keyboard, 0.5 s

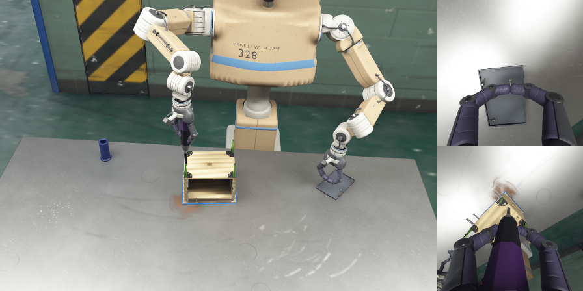R -88 1117 1299, 3 100 5, -74 0 68, 26, tips 0 -26 145, 0 17 146. L 473 1377 1350, -10 99 -10, -70 0 72, 0, tips 0 8 129, 0 -6 130. Base. Camera 1416, 2 66 75, 100 -3 0

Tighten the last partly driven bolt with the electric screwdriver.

R> f7 x15
